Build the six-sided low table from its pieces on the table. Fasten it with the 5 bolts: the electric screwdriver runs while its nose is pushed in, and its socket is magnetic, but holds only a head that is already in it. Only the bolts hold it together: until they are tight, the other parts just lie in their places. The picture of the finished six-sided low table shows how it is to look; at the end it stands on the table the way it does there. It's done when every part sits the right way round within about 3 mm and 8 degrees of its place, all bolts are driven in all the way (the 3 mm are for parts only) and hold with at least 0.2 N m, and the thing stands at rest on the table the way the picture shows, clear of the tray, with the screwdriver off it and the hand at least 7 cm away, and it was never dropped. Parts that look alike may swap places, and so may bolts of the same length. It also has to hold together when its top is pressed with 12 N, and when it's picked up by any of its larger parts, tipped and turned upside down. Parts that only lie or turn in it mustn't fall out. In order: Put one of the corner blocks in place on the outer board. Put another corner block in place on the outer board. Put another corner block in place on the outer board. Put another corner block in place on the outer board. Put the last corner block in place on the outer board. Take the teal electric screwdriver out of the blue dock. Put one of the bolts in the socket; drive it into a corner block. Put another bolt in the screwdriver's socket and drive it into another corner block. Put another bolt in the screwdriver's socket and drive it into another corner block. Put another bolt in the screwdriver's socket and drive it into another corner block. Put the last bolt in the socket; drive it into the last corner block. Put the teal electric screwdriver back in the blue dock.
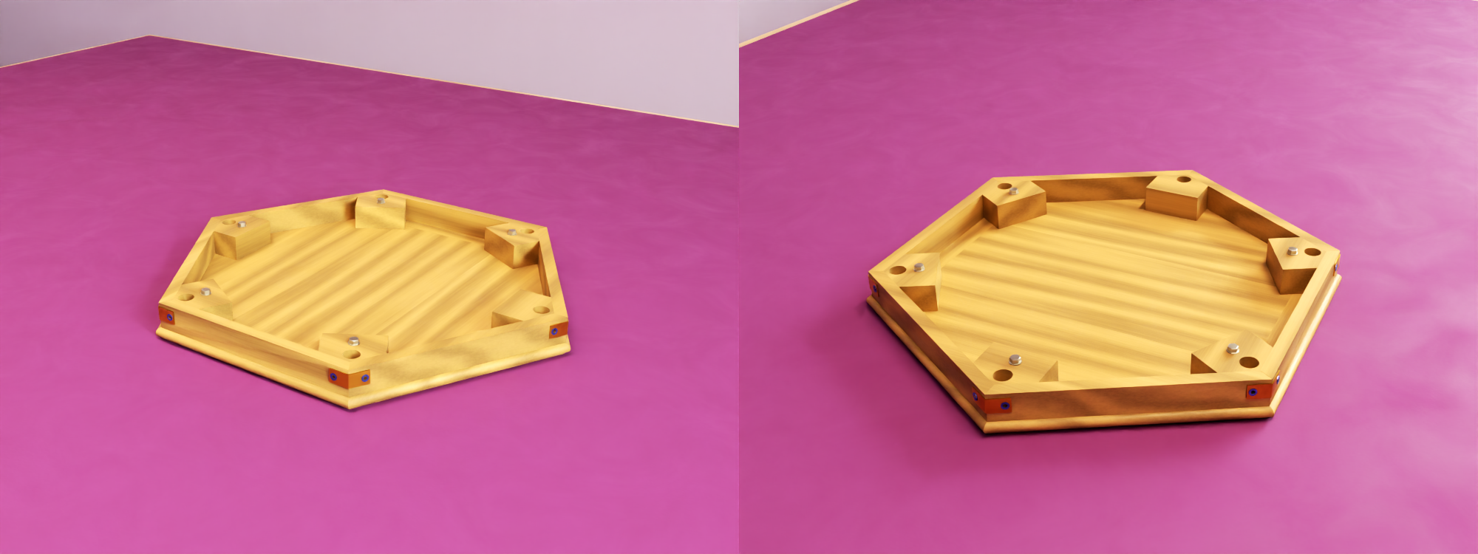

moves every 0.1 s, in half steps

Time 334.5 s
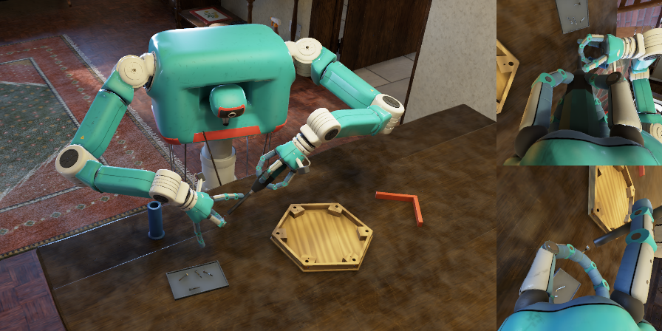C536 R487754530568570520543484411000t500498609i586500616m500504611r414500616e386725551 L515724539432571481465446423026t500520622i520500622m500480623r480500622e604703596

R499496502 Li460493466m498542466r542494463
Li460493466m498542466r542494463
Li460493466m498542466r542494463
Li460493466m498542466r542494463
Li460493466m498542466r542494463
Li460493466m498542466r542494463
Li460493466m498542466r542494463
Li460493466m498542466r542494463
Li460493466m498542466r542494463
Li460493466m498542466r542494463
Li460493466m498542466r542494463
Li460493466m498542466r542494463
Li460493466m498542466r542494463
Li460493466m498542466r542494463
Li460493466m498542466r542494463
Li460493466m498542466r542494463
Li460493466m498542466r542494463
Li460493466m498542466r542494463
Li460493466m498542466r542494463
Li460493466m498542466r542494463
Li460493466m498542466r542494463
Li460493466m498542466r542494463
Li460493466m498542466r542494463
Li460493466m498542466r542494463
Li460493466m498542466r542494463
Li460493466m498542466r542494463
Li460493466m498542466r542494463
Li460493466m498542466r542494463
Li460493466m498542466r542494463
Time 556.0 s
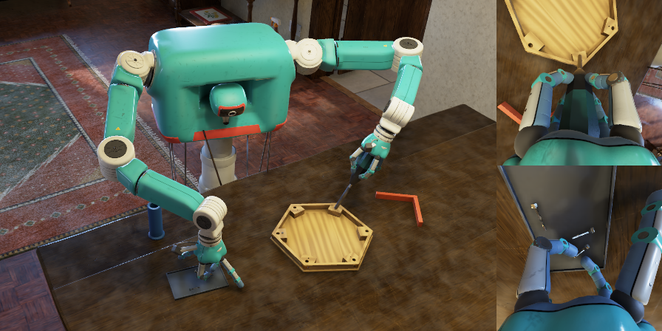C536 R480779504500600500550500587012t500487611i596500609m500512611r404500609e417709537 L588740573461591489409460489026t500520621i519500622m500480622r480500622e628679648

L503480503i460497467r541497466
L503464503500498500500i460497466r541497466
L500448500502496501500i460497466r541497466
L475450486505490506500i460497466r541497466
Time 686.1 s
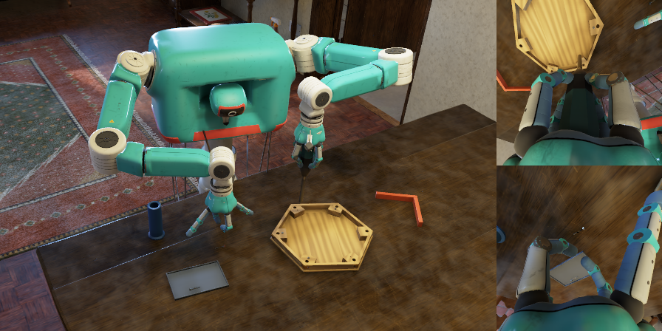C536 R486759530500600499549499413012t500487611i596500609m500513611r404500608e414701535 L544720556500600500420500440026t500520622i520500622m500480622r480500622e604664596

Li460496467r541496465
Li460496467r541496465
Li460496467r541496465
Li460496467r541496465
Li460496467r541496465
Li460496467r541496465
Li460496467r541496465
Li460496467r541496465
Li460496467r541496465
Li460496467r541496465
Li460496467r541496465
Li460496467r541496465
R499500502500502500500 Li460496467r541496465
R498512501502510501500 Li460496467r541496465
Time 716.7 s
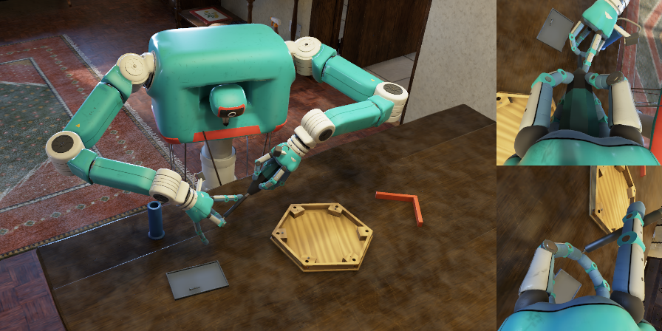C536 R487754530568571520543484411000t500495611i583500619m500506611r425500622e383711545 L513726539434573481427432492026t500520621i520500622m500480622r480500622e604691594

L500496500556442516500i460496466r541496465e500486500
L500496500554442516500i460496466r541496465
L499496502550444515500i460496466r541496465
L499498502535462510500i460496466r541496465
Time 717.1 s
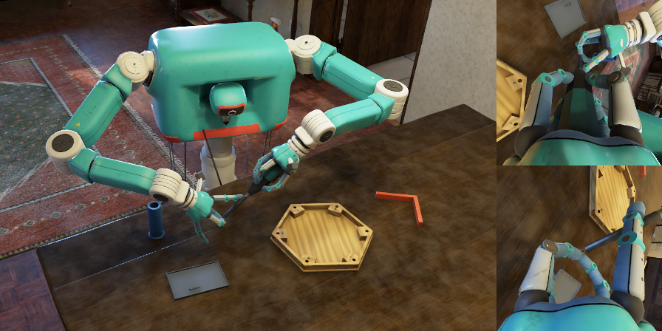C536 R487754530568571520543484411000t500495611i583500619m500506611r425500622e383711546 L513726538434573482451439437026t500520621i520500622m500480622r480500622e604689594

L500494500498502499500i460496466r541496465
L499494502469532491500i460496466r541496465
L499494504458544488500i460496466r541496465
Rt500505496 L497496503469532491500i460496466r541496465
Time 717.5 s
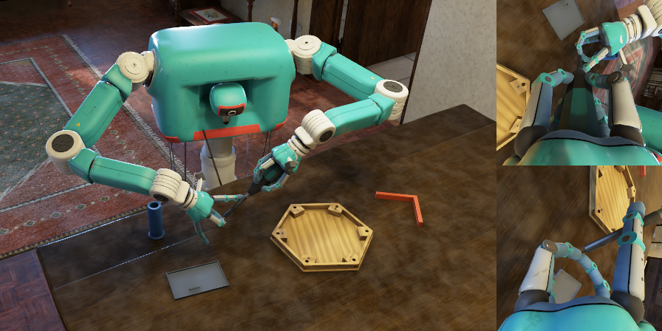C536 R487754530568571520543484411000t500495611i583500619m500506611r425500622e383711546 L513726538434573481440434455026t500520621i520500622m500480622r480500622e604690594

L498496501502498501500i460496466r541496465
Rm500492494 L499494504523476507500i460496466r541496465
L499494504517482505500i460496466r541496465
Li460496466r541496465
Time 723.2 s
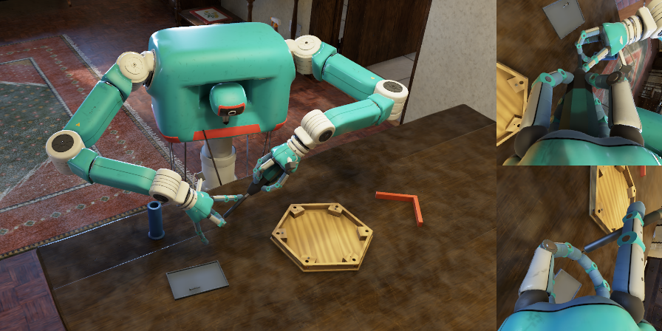C536 R487754530568571520543484411000t500495611i583500619m500506611r425500622e383711546 L512726539434573482445436446026t500520621i520500622m500480622r480500622e604690594

Li460496467m501542464r541496465
Li460496467m501542464r541496465
Li460496467m501542464r541496465
Li460496467m501542464r541496465
Li460496467m501542464r541496465
Li460496467m501542464r541496465
Li460496467m501542464r541496465
Li460496467m501542464r541496465
Li460496467m501542464r541496465
Li460496467m501542464r541496465
Li460496467m501542464r541496465
Li460496467m501542464r541496465
Li460496467m501542464r541496465
Li460496467m501542464r541496465
Li460496467m501542464r541496465
Li460496467m501542464r541496465
Li460496467m501542464r541496465
Li460496467m501542464r541496465
Li460496467m501542464r541496465
Li460496467m501542464r541496465
Li460496467m501542464r541496465
Li460496467m501542464r541496465
Li460496467m501542464r541496465
Li460496467m501542464r541496465
Li460496467m501542464r541496465
Li460496467m501542464r541496465
Li460496467m501542464r541496465
Li460496467m501542464r541496465
Li460496467m501542464r541496465
Li460496467m501542464r541496465
Li460496467m501542464r541496465
Li460496467m501542464r541496465
Li460496467m501542464r541496465
Li460496467m501542464r541496465
Li460496467m501542464r541496465
R499496502502502501500t500510492i503500498m500487490r497500498 L499496502i460496467m501542464r541496465
R499496502506506502500t500515485i504500497m500479479r496500498 Li460496467m501542464r541496465
R499496504508510502500t500518481i503500498m500475472r498500499 L500496500i460496467m501542464r541496465
R499496504510510503500 Li460496467m501542464r541496465
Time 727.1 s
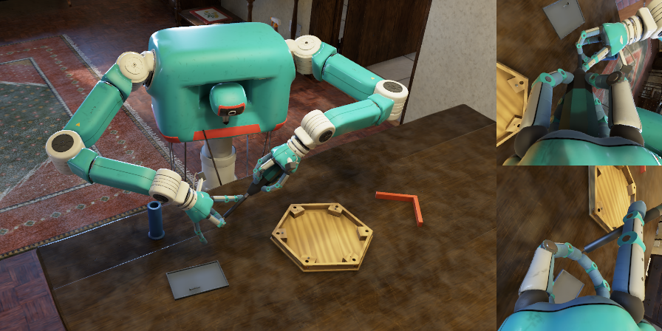C536 R487754530568571520540487409000t500495611i583500618m500506611r422500621e383711546 L513726539434573482445436446026t500520621i520500622m500480622r480500622e604690594

R499496504508508502500t500518480i502500499m500474471r502500501 L498496501i460496467m501542464r541496465
Ri501500499 Li460496466m501542464r541496465
R502496501502502501500t500511490m500483486r501500500 Li460496466m501542464r541496465
R502496501t500501499i499500501m500498499r499500500 Li460496466m501542464r541496465
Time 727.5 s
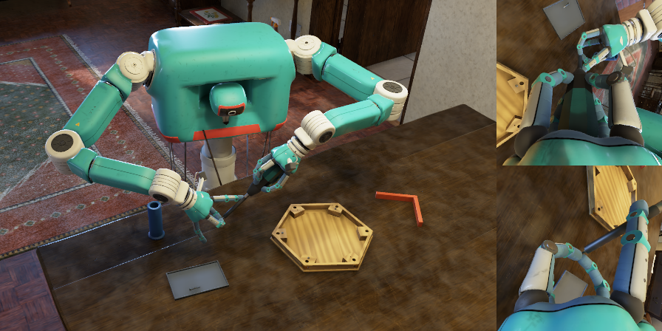C536 R487755531568571520536492407000t500496611i585500618m500506611r424500621e383711546 L512726538434573482445436446026t500520621i520500622m500480622r480500622e604690594

Rt500498500m500501500 Li460496467m501542464r541496465
Rt500497500m500503500 Li460496466m501542464r541496465
Rt500496500m500504500 Li460496466m501542464r541496465
Rt500492500i502500499m500507499r496500498 Li460496467m501542464r541496465
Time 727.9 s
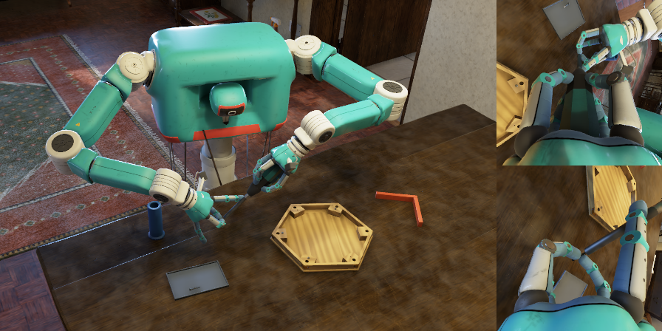C536 R487754531568571520536492407002t500494611i584500618m500508611r422500621e383711546 L512726538434573482445436446026t500520621i520500622m500480622r480500622e604690594

Rt500493500i507500495m500508499r490500494 Li460496467m501542464r541496465
Rm500505500r486500491 Li460496467m501542464r541496465
Ri512500490m500502501r487500491 Li460496467m501542464r541496465
Ri509500492r491500493 Li460496467m501542464r541496465
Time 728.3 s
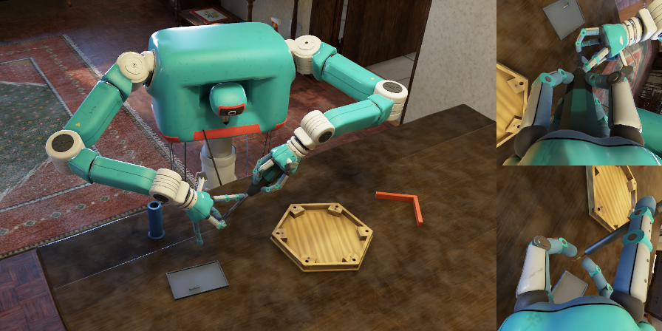C536 R487755531568571520536492407016t500486611i591500613m500515611r410500614e383711546 L512726538434573482445436446026t500520621i520500622m500480622r480500622e604690594

R499496502498500499500i507500493r495500495 L501494502i460496467m501542464r541496465
R499496502494496498500i504500496r497500497 L503490503i460496467m501542464r541496465
R499496502492492498500 L509484505i460496466m501542464r541496465
R500496500490488497500 L517476505i460496466m501542464r541496465
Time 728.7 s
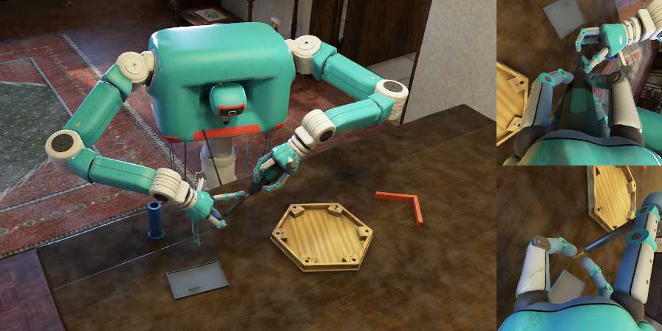C536 R487754531568571520538489408016t500486611i595500610m500515611r405500610e383711546 L513725538434573482445436446026t500520621i520500622m500480622r480500622e604689594

R502498501490490497500i502500498r499500499 L527466508i460496466m501542464r541496465
L537456509i460496466m501542464r541496465
R486496498t500504501m500495500 L542450512i460496466m501542464r541496465
R462498489i502500498 L545450517i460496466m501542464r541496465
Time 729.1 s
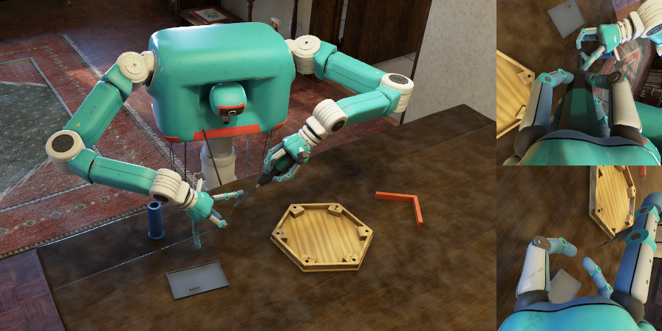C536 R487754530568571520543484411016t500486611i594500610m500515611r404500609e383711546 L520718540434573482445436446026t500520621i520500622m500480622r480500622e609685599

R445500480508510507500t500503500m500497499 L545462530500508487500i460496466m501542464r541496465
R446502470522532517500t500504497i501500499m500494496r501500501 L550482550501524463500i460496466m501542464r541496465
R462504466534550525500t500507494i499500501m500488492r503500502 L550500565501536446500i460496466m501542464r541496465
R480504467541560531500t500509494i496500503m500487491r505500504 L546514570502540436500i460496466m501542464r541496465
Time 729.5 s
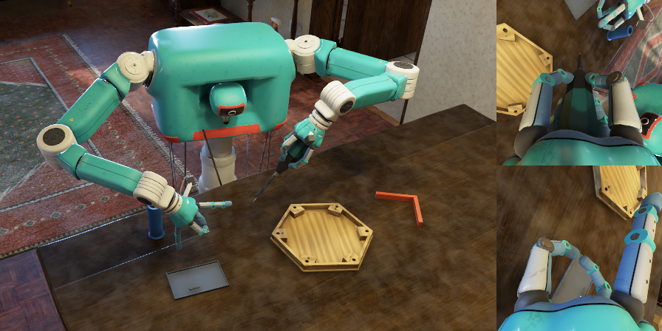C536 R476756524564575517523503403002t500492609i593500611m500507608r405500609e377707547 L532714550451587491424452457026t500520621i520500622m500480622r480500622e612676603

R493504469542564533500t500506496i495500504m500491494r505500504 L544522571501542434500i460496466m501542464r541496465
R496506470542566533500t500497504i504500496m500505505r499500499 L540524568500542435500i460496466m501542464r541496465
R496506472540570533500t500496504m500505504 L534528556501534446500i460496466m501542464r541496465
R498504470535572531500i506500495r497500498 L522534538502520465500i460496467m501542464r541496465e487490488
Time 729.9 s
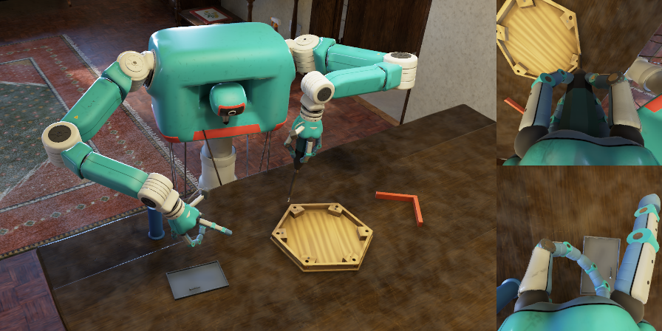C536 R474758517553584514477531408000t500493609i591500613m500506609r408500611e383702543 L541719563489599499402489481026t500520621i520500622m500480622r480500622e609669600

R499502468533574530500e531476480 L512536522501510482500i460496466m501542463r541496465
R498504470531574528500 L504532507500504494500i460496466m501542463r541496465
R498502470528574527500r498500499 L499522502i460496466m501542463r541496465
R494510471525578528500 Li460496466m501542463r541496465
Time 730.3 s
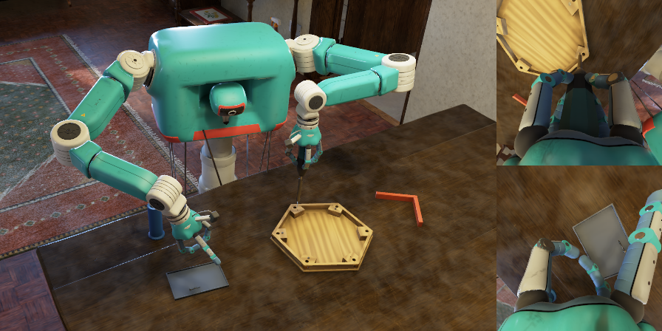C536 R473760509538592510421538451005t500491611i596500608m500509611r405500609e390698539 L544728567501600500401501488026t500520621i520500622m500480622r480500622e608670598

R496508470521580527500 L499498502i460496466m501542463r541496465
R496508470519580527500 Li460496466m501542463r541496465
R498506470518580524500 Li460496466m501542463r541496465
R498504470514582523500 Li460496466m501542463r541496465
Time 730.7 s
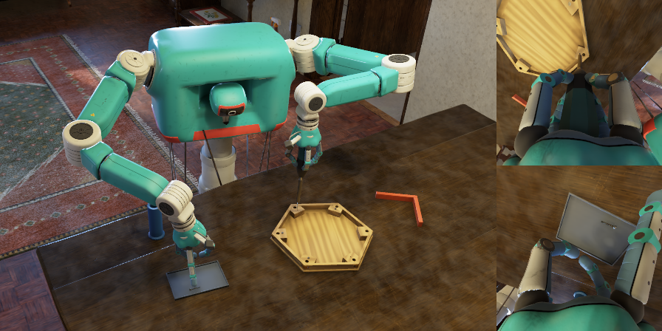C536 R472762502524597506403523512005t500491611i596500609m500509611r403500608e399696536 L544729567501600500401501488026t500520621i520500622m500480622r480500622e608671598

R496504470510582524500 Li460496466m501542463r541496465
R499504468506582523500 Li460496466m501542463r541496465
R498506470503580520500 Li460496466m501542463r541496465
R497504474501572517500 Li460496467m501542464r541496465
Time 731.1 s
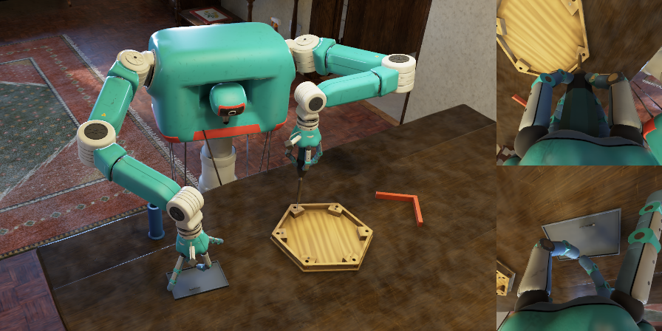C536 R472764495510600501427507568005t500491611i596500609m500509611r403500608e408695534 L544729567501600500401501488026t500520621i520500622m500480622r480500622e608670598

R496504478502560515500 Li460496467m501542464r541496465
R499502483500548513500 Li460496466m501542463r541496465
R499502489500534508500 Li460496466m501542463r541496465
R499498496499516504500 Li460496466m501542463r541496465
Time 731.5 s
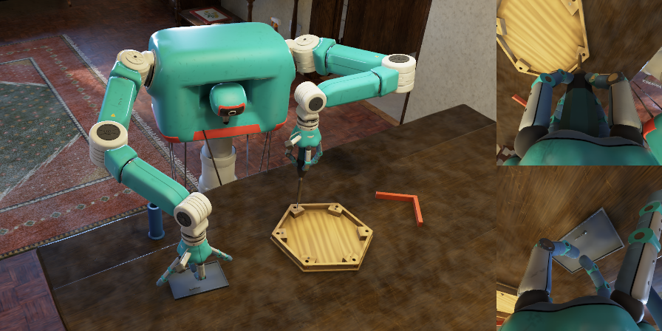C536 R471766491501600500456500590005t500491611i596500609m500509611r403500608e415695534 L544729567501600500401501488026t500520621i520500622m500480622r480500622e608670598

Li460496467m501542464r541496465
Li460496467m501542464r541496465
Li460496467m501542464r541496465
Li460496466m501542463r541496465
Li460496466m501542463r541496465
Li460496467m501542464r541496465
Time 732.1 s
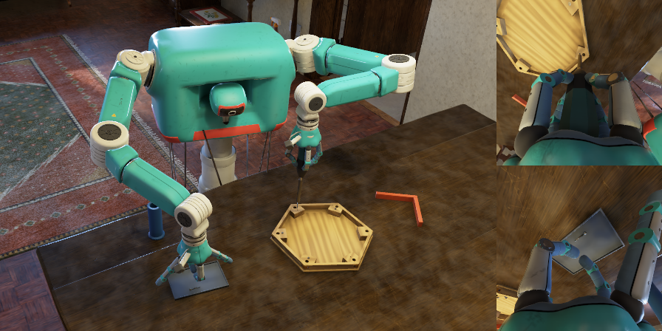C536 R471766490500600500458500591005t500491611i596500609m500509611r403500608e415695533 L544729567501600500401501488026t500520621i520500622m500480622r480500622e608671598

Li460496467m501542464r541496465
Li460496467m501542464r541496465
Li460496467m501542464r541496465
Li460496467m501542464r541496465
Li460496467m501542464r541496465
Li460496467m501542464r541496465
Li460496467m501542464r541496465
Li460496467m501542464r541496465
Li460496467m501542464r541496465
Li460496467m501542464r541496465
Li460496467m501542464r541496465
Li460496467m501542464r541496465
Li460496467m501542464r541496465
Li460496467m501542464r541496465
Li460496467m501542464r541496465
Li460496467m501542464r541496465
Li460496467m501542464r541496465
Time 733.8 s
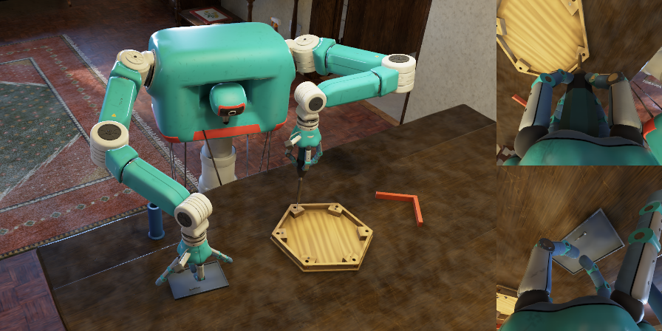C536 R471766490500600500458500591005t500491611i596500609m500509611r403500608e415695533 L544729567501600500401501488026t500520621i520500622m500480622r480500622e608671598

Li460496467m501542464r541496465
Li460496467m501542464r541496465
Li460496467m501542464r541496465
Li460496467m501542464r541496465
Li460496467m501542464r541496465
Li460496467m501542464r541496465
Li460496467m501542464r541496465
Li460496467m501542464r541496465
Li460496467m501542464r541496465
Li460496467m501542464r541496465
Li460496467m501542464r541496465
Li460496467m501542464r541496465
Li460496467m501542464r541496465
Li460496467m501542464r541496465
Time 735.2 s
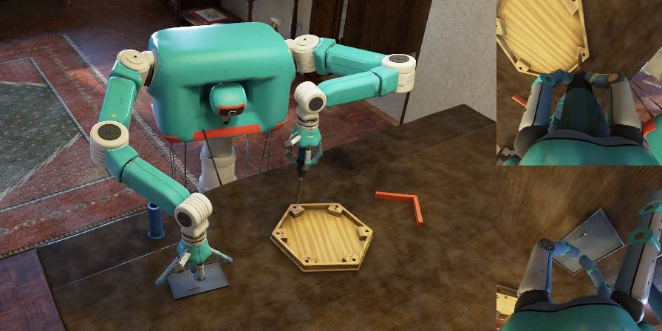C536 R471766490500600500458500591005t500491611i596500609m500509611r403500608e415695533 L544729567501600500401501488026t500520621i520500622m500480622r480500622e608671598

Li460496467m501542464r541496465
Li460496467m501542464r541496465
Li460496467m501542464r541496465
Li460496467m501542464r541496465
Li460496467m501542464r541496465
Li460496467m501542464r541496465
Li460496467m501542464r541496465
Li460496467m501542464r541496465
Li460496467m501542464r541496465
Li460496467m501542464r541496465
Li460496467m501542464r541496465
Li460496467m501542464r541496465
Li460496467m501542464r541496465
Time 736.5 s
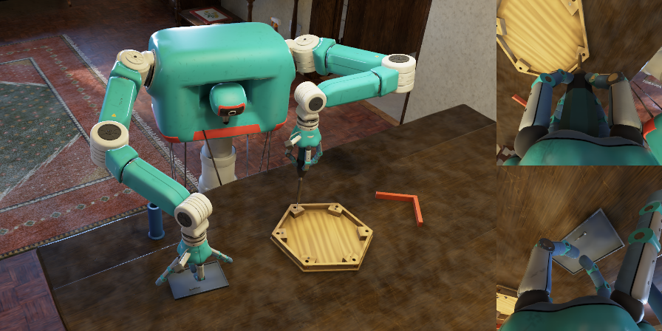C536 R471766490500600500458500591005t500491611i596500609m500509611r403500608e415695533 L544729567501600500401501488026t500520621i520500622m500480622r480500622e608671598

Li460496467m501542464r541496465
Li460496467m501542464r541496465
Li460496467m501542464r541496465
Li460496467m501542464r541496465
Li460496467m501542464r541496465
Li460496467m501542464r541496465
Li460496467m501542464r541496465
Li460496467m501542464r541496465
Li460496467m501542464r541496465
Li460496467m501542464r541496465
Li460496467m501542464r541496465
Li460496467m501542464r541496465
Li460496467m501542464r541496465
Li460496467m501542464r541496465
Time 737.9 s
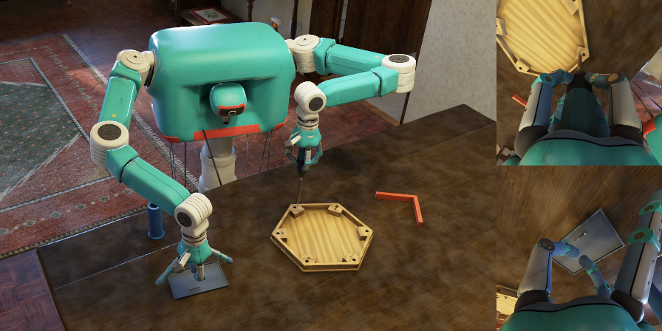C536 R471766490500600500458500591005t500491611i596500609m500509611r403500608e415695533 L544729567501600500401501488026t500520621i520500622m500480622r480500622e608671598

Li460496467m501542464r541496465
Li460496467m501542464r541496465
Li460496467m501542464r541496465
Li460496467m501542464r541496465
Li460496467m501542464r541496465
Li460496467m501542464r541496465
Li460496467m501542464r541496465
Li460496467m501542464r541496465
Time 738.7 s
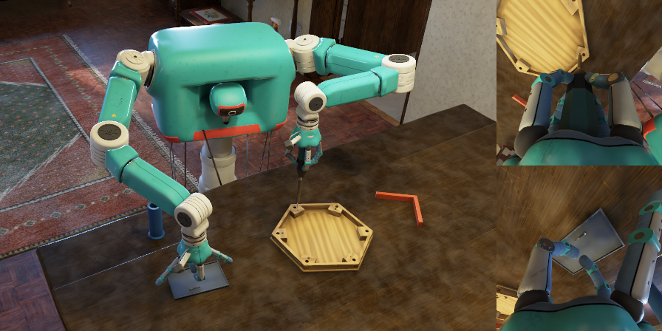C536 R471766490500600500458500591005t500491611i596500609m500509611r403500608e415695533 L544729567501600500401501488026t500520621i520500622m500480622r480500622e608671598

Li460496467m501542464r541496465
Li460496467m501542464r541497465
Li460496467m501542464r541497465
Li460496467m501542464r541497465
Li460496467m501542464r541497465
Li460496467m501542464r541497465
L499496504i460496467m501542464r541497465
L501500504i460496467m501542464r541497465
L501502504i460496467m501542464r541497465
L501500504i460496467m501542464r541497465
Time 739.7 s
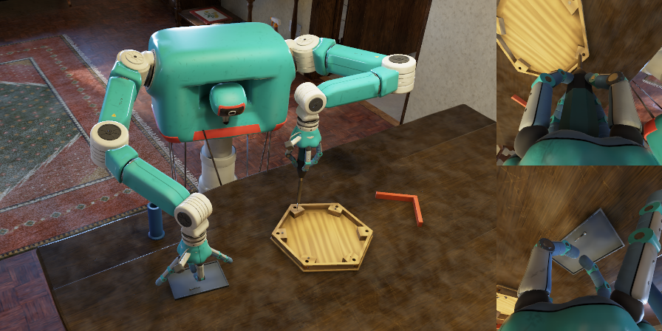C536 R471766490500600500458500591005t500491611i596500609m500509611r403500608e415695533 L544729567501600500401501488026t500520621i520500622m500480622r480500622e608671599

Li460496467m501542464r541497465
L499496502i460496467m501542464r541497465
Li460496467m501542464r541497465
Li460496467m501542464r541497465
Li460496467m501542464r541497465
Li460496467m501542464r541497465
Li460496467m501542464r541497465
Li460496467m501542464r541497465
Li460496467m501542464r541497465
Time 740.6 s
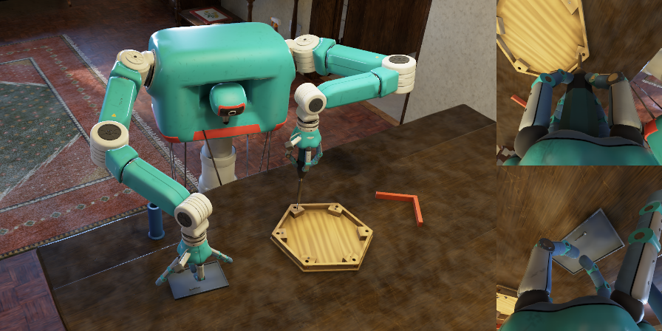C536 R471766490500600500458500591005t500491611i596500609m500509611r403500608e415695533 L544730567501600500401501488026t500520621i520500622m500480622r480500622e608671599

Li460496467m501542464r541497465
Li460496467m501542464r541497465
Li460496467m501542464r541497465
Li460496467m501542464r541497465
Li460496467m501542464r541497465
Li460496467m501542464r541497465
Li460496467m501542464r541497465
Li460496467m501542464r541497465
Li460496467m501542464r541497465
Li460496467m501542464r541497465
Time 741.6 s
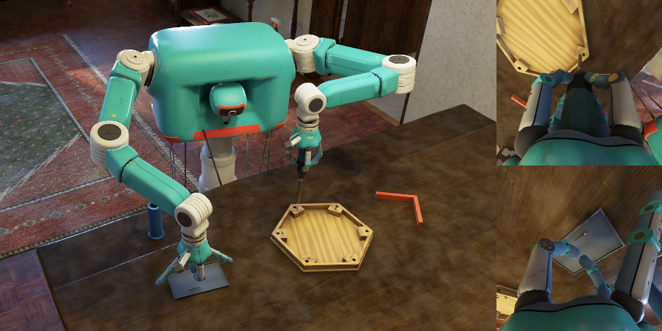C536 R471766490500600500458500591005t500491611i596500609m500509611r403500608e415695533 L544730567501600500401501488026t500520621i520500622m500480622r480500622e608671599

Li460496467m501542464r541497465
Li460496467m501542464r541497465
Li460496467m501542464r541497465
Li460496467m501542464r541497465
Li460496467m501542464r541497465
Li460496467m501542464r541497465
Li460496467m501542464r541497465
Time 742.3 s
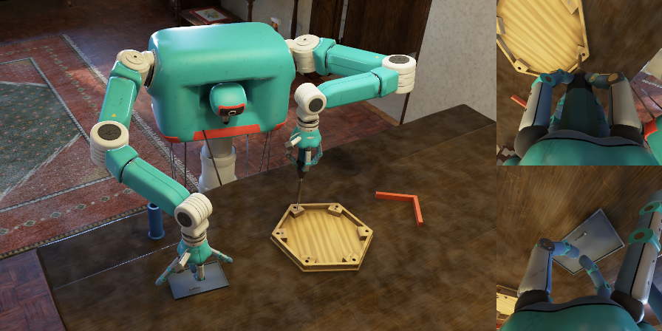C536 R471766490500600500458500591005t500491611i596500609m500509611r403500608e415695533 L544730567501600500401501488026t500520621i520500622m500480622r480500622e608671599

Li460496467m501542464r541497465
Li460496467m501542464r541497465
Li460496467m501542464r541497465
Li460496467m501542464r541497465
Li460496467m501542464r541497465
Li460496467m501542464r541497465
Li460496467m501542464r541497465
Li460496467m501542464r541497465
Li460496467m501542464r541497465
Li460496467m501542464r541497465
Li460496467m501542464r541497465
Li460497467m501542464r541497465
Li460497467m501542464r541497465
Li460497467m501542464r541497465
Li460497467m501542464r541497465
Li460497467m501542464r541497465
Li460497467m501542464r541497465
Li460497467m501542464r541497465
Li460497467m501542464r541497465
Li460497467m501542464r541497465
Li460497467m501542464r541497465
Li460497467m501542464r541497465
Li460497467m501542464r541497465
Li460497467m501542464r541497465
Li460497467m501542464r541497465
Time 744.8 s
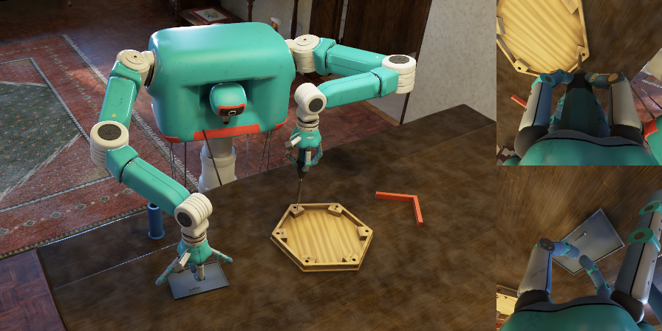C536 R471766490500600500458500591005t500491611i596500609m500509611r403500608e415695533 L544730567501600500401501488026t500520621i520500622m500480622r480500622e608671599

Li460497466m501542464r541497465
Li460497466m501542464r541497465
Li460497467m501542464r541497465
Li460497467m501542464r541497465
Li460497467m501542464r541497465
Li460497466m501542464r541497465
Li460497466m501542464r541497465
Li460497467m501542464r541497465
Li460497467m501542464r541497465
Li460497467m501542464r541497465
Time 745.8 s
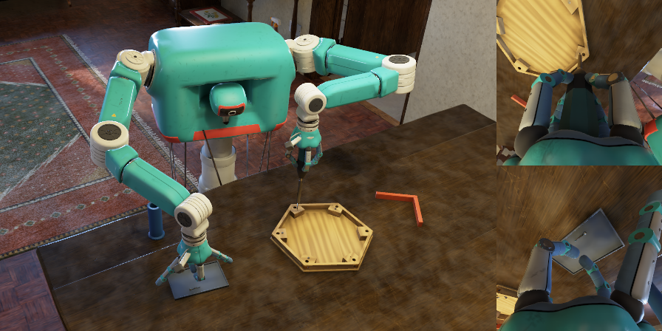C536 R471766490500600500458500591005t500491611i596500609m500509611r403500608e415695533 L544730567501600500401501488026t500520621i520500622m500480622r480500622e608671599

Li460497467r541497465
Li460497467r541497465
Li460497467r541497465
Li460497467r541497465
Li460497467r541497465
Li460497467r541497465
Li460497467r541497465
Li460497467r541497465
Li460497467r541497465
Li460497467r541497465
Li460497467r541497465
Li460497467r541497465
Li460497467r541497465
Li460497467r541497465
Li460497467r541497465
Li460497467r541497465
Li460497467r541497465
Li460497467r541497465
Li460497467r541497465
Li460497467r541497465
Li460497467r541497465
Li460497467r541497465
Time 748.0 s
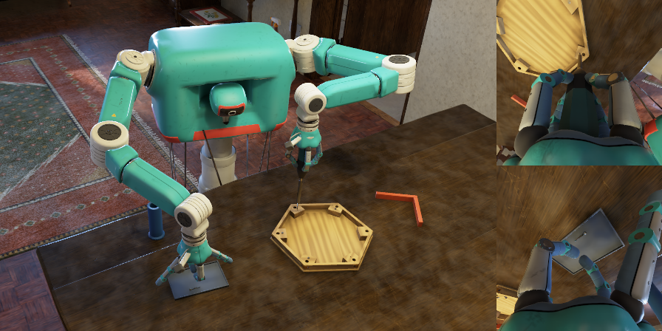C536 R471766490500600500458500591005t500491611i596500609m500509611r403500608e415695533 L544730567501600500401501488026t500520621i520500622m500480622r480500622e608671599

L500496500i460497467r541497465
Li460497467r541497465
Li460497467r541497465
Li460497467r541497465
Li460497467r541497465
L499494502i460497467r541497465
Li460497467r541497465
Li460497467r541497465
Li460497467r541497465
Li460497467r541497465
Li460497467r541497465
